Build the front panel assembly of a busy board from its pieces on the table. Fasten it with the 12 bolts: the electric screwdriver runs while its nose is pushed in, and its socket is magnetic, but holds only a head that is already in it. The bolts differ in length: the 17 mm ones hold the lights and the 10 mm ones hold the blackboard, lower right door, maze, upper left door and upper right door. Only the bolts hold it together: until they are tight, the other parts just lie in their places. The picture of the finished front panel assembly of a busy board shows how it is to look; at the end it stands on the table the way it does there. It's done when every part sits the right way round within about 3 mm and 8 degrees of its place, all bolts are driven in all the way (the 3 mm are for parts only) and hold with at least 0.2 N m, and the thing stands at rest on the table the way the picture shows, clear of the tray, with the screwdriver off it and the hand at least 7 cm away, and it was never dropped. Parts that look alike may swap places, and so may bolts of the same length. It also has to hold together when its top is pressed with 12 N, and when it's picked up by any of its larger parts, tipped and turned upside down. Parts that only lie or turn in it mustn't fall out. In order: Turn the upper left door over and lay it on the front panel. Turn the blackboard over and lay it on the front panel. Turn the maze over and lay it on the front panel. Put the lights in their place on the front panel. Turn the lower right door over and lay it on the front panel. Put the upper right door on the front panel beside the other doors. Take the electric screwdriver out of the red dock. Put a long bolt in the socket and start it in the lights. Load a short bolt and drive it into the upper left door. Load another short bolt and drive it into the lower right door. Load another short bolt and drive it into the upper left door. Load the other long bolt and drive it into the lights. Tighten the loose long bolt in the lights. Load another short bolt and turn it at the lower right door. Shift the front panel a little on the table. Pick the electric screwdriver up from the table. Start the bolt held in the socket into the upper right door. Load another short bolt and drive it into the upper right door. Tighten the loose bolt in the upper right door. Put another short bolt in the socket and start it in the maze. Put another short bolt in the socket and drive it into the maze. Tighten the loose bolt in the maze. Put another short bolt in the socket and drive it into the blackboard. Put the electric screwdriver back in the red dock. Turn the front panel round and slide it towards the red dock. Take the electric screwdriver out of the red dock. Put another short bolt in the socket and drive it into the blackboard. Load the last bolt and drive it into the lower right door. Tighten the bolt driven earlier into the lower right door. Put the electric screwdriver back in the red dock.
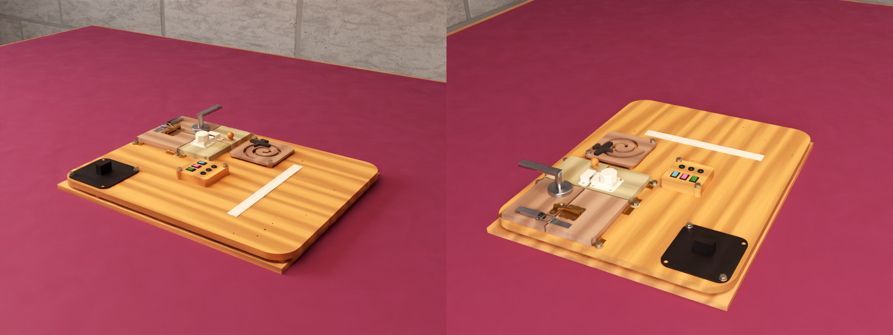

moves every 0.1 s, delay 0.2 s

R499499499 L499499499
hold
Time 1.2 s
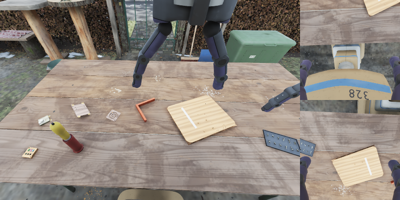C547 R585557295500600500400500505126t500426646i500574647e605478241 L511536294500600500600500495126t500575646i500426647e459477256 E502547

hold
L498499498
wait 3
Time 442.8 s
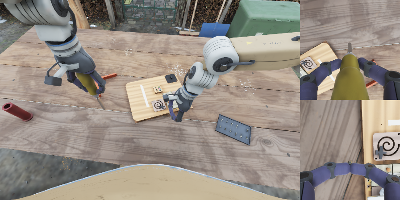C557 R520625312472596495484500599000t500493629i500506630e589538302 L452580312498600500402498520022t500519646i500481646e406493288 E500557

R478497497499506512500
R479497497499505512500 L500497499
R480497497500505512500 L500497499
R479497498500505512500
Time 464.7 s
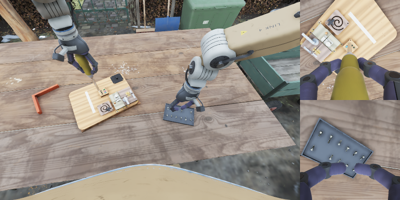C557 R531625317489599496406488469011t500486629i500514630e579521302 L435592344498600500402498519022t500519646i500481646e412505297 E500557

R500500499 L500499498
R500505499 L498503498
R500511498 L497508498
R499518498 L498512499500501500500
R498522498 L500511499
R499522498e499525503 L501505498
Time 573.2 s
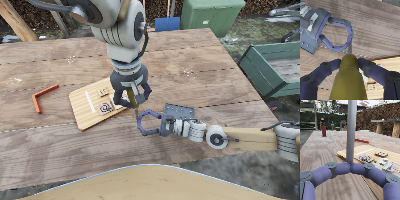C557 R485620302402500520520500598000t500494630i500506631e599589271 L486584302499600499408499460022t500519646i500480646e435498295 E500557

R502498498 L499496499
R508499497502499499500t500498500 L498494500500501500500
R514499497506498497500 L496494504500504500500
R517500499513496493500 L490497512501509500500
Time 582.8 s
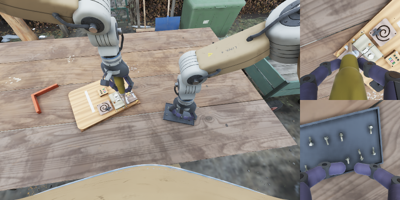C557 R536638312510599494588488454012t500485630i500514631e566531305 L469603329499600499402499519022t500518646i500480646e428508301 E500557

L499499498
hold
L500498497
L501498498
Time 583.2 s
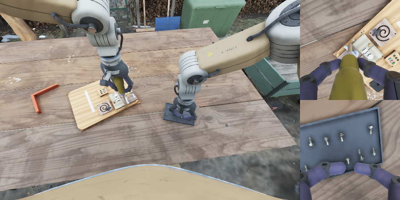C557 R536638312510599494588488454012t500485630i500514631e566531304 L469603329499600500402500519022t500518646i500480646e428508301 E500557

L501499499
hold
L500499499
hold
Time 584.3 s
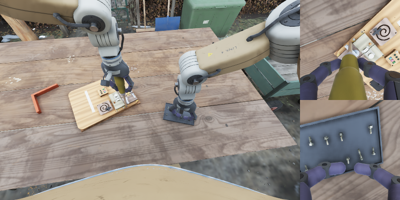C557 R536638312510599494588488454012t500485630i500514631e566531305 L470603329500600500402500520022t500518646i500480646e426515303 E500557

hold
hold
L499499499
hold
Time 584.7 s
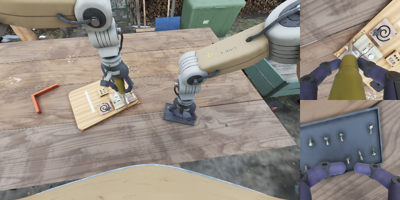C557 R536639312510599494588488454012t500485630i500514631e566531305 L469603329500600500402500519022t500518645i500480646e425519304 E500557

hold
hold
hold
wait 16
L500499499
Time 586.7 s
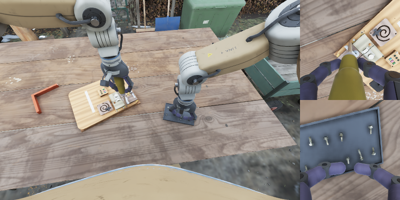C557 R536639312510599494588488454012t500485630i500514631e566531305 L469603329500600500402500519022t500518645i500480646e424519304 E500557

hold
L500498499
hold
L499499498
hold
L501499498
hold
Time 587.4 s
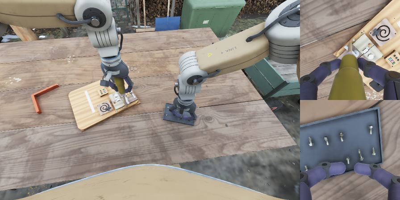C557 R536639312510599494588488454012t500485630i500514631e566531304 L469603329500600500402500519022t500518645i500480646e425519304 E500557

L501498499
L500499500
L500499500
L499498500
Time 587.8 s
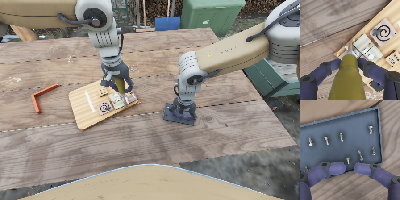C557 R536639312510599494588488454012t500485630i500514631e566531304 L469603329499600500402499519022t500518645i500480646e425519304 E500557

hold
L499499499
L499499497
hold
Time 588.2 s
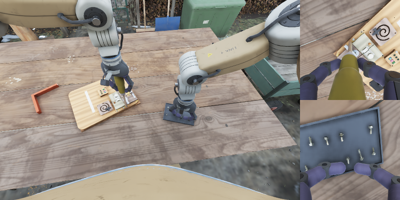C557 R536639312510599494588488454012t500485630i500514631e566531304 L469603330499600499402499519022t500518645i500480646e425519304 E500557

L500498497
Li500544473
L501499498
L501499499
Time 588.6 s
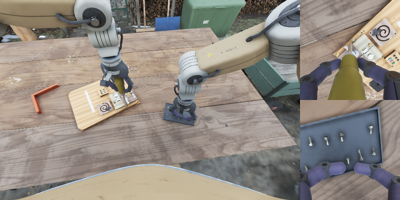C557 R536639312510599494588488454012t500485630i500514631e566531304 L469603329499600500402500519022t500518645i500480646e424519304 E500557

hold
hold
hold
L500499499
hold
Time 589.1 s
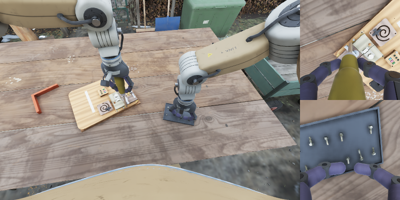C557 R536639312510599494588488454012t500485630i500514631e566531305 L469603329499600500402499519021t500518645i500480646e425519304 E500557

hold
Le499518503
hold
hold
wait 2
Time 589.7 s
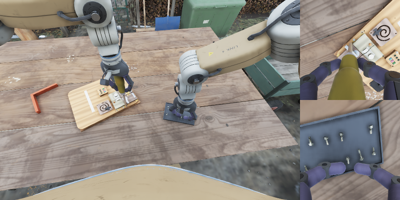C557 R536638312510599494588488454012t500485630i500514631e566530304 L469602329499600500402500519021t500518645i500480646e424522305 E500557

hold
hold
hold
hold
Lt500470484
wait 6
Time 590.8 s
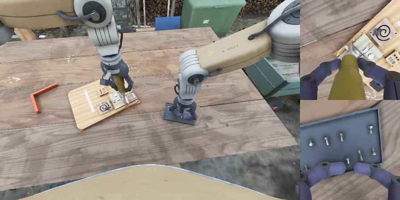C557 R536637312510599494588488454012t500485630i500514631e566530304 L469602329499600500402499519021t500518645i500480646e424522304 E500557

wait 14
L500498499
hold
L500499499
L500499498
L500499497
hold
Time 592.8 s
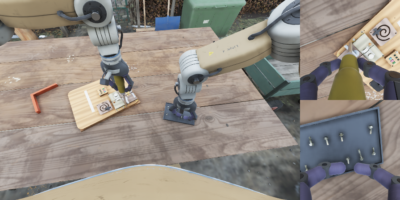C557 R536637312510599494588488454012t500485630i500514631e566530304 L469602329499600500402499519021t500518645i500480646e424522304 E500557

L501498498
L501499499
L501499500
L500498500
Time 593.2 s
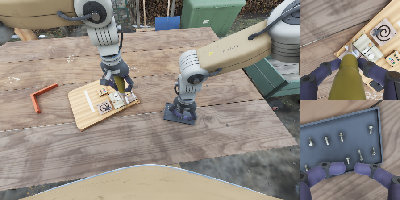C557 R536637312510599494588488454012t500485630i500514631e566530304 L469602329499600500402499519022t500518645i500480646e424522304 E500557

L499499500
hold
L498498499
L498499498
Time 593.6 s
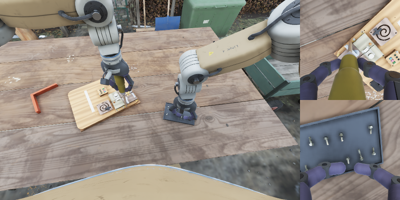C557 R536637312510599494588488454012t500485630i500514631e566530304 L469602329499600499402499519021t500518645i500480646e425522304 E500557

hold
L500498497
L501499497
hold
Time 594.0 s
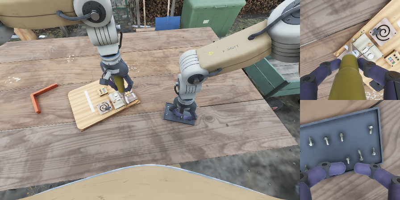C557 R536637312510599494588488454012t500485630i500514631e566530304 L469602329500600500402500519022t500518645i500480646e424522304 E500557

hold
L501498499
hold
L500499499
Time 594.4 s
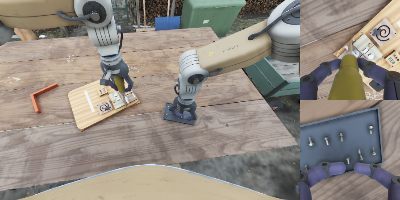C557 R536637312510599494588488454012t500485630i500514631e566530304 L469602329499600500402499519021t500518645i500480646e424522304 E500557

hold
hold
hold
Li500544472
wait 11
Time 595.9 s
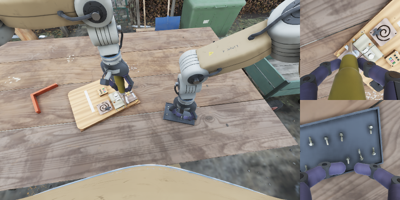C557 R536637312510599494588488454012t500485630i500514631e566530304 L469602329499600500402499519021t500518645i500480646e425522304 E500557

hold
hold
hold
hold
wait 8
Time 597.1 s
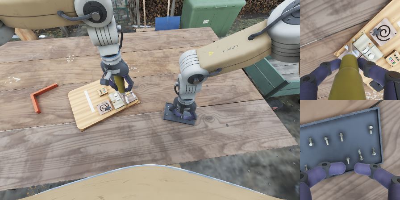C557 R536637312510599494588488454012t500485630i500514631e566530304 L469602329499600500402499519021t500518645i500480646e425522304 E500557

hold
hold
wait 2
L500498499
L500497499e502496500
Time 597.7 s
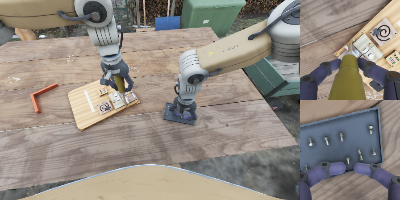C557 R536637312510599494588488454012t500485630i500514631e566530304 L469602329499600500402499519021t500518645i500480646e425522304 E500557

L500496499
Le502494499
hold
L501498499e503494499
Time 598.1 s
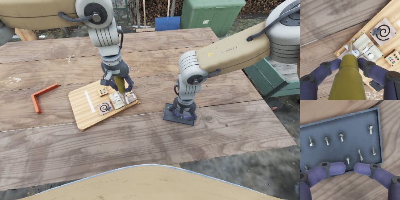C557 R536638312510599494588488454012t500485630i500514631e566531304 L469603329499600500402499519022t500518645i500480646e425522304 E500557

hold
L500498499
hold
hold
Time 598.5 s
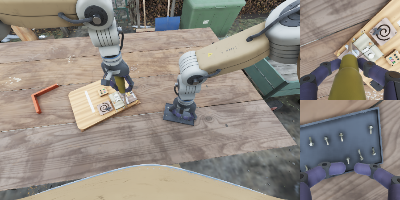C557 R536639312510599494588488454012t500485630i500514631e566531304 L469603329499600500402499519022t500518645i500480646e425520304 E500557

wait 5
L500499499
hold
L500499498
L500499497
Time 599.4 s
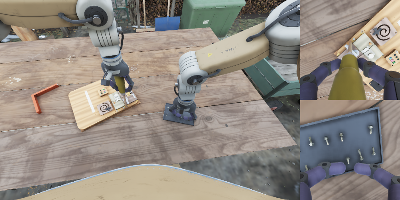C557 R536639312510599494588488454012t500485630i500514631e566531304 L469603330499600500402499519022t500518645i500480646e425520304 E500557

L500499497
L500499497t500470485
L501499498
L502499499
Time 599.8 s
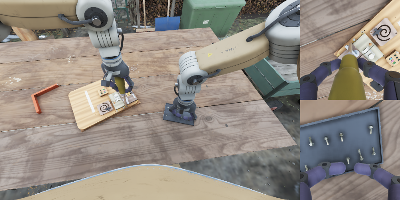C557 R536639312510599494588488454012t500485630i500514631e566531304 L469604329499600500402499519022t500518645i500480646e425520304 E500557

L502499500
L501499501
L499499501
L499499500
